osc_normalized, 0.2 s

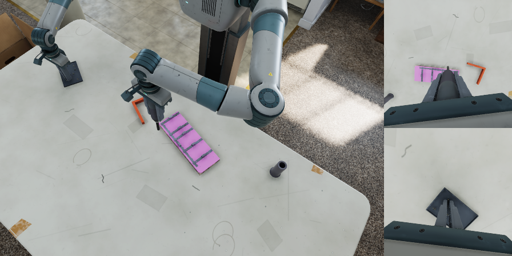R 583 -488 17, 0 0 -100, 8 -100 0, 7. L 571 126 261, 0 0 -100, 0 -100 0, 37. Base. Camera 890 502 1056, -39 -26 -88, -60 80 3

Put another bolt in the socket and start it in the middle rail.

[-0.001, 0.000, -0.007, 0.000, 0.000, 0.000, 0.87, 0.000, 0.000, 0.000, 0.000, 0.000, 0.000, 0.99, 0.000, 0.000, 0.000]
